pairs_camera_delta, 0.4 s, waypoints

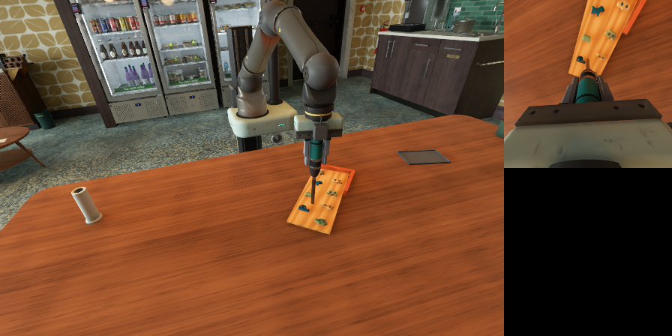R 170 -22 666, 7 86 50, 100 -5 -7, 33. Base. Camera 522, -8 -85 -53

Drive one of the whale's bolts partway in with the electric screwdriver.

position x=-6 y=+5 z=+3 rotation rx=-1.5 ry=-2.5 rz=+5.4 grip=-10
